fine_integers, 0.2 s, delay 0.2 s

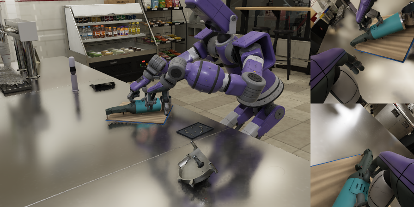R 588 -35 71, -2 -16 -99, 100 -6 -1, 16, tips 17 24 107, 17 68 108, 7 44 66, -10 42 58. L 583 236 126, 8 3 -100, -44 90 -1, 80, tips 15 1 124, 24 -94 126, 7 -95 125, -10 -40 66. Base. Camera 978 1305 572, -32 -88 -34, -94 35 -2
58832,-3456,7090,22004,20819,-1894,1641,1726,2444,10691,1725,6782,10784,651,4388,6599,-997,4179,5833,58287,23648,12577,-6902,29741,166,8031,1483,79,12448,2385,-9433,12557,674,-9471,12549,-985,-4040,6584,0,0,0

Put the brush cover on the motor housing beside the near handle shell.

58827,-3468,7081,22002,20817,-1891,1794,1730,2296,10692,1738,6883,10788,649,4389,6648,-993,4101,5893,58287,23646,12579,-6914,29735,170,8025,1491,120,12443,2388,-9472,12563,667,-9554,12535,-985,-4034,6523,-5,4,0
